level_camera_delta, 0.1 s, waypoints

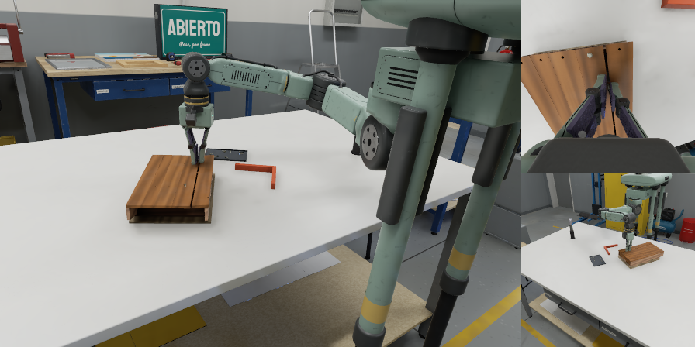R -156 375 953, 2 100 0, 100 -2 -4, 6. Base. Camera 460, 2 40 92, 100 -5 0

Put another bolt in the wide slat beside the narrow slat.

R500500500500500500494 B500500500
